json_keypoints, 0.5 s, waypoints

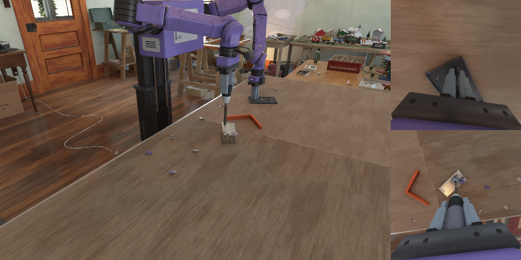R 498 -262 212, 1 -1 -100, 2 -100 1, 34. L 421 237 20, -1 0 -100, 13 99 0, 10. Base. Camera 942 -1136 524, -50 74 -45, 83 55 0
{"right": {"points": [497.4, -261.3, 331.6, 497.7, -234.8, 211.4, 498.8, -289.2, 211.7]}, "left": {"points": [422.2, 236.7, 140.3, 423.2, 251.7, 20.3, 419.4, 222.1, 20.3]}, "base": [0.0, 0.0, 0.000]}

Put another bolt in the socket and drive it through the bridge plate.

{"right": {"points": [497.1, -261.2, 332.7, 497.5, -239.7, 212.6, 498.4, -284.1, 212.9]}, "left": {"points": [421.7, 237.4, 132.8, 422.8, 252.4, 12.8, 419.1, 222.7, 12.8]}, "base": [-0.2, 0.0, 0.000]}
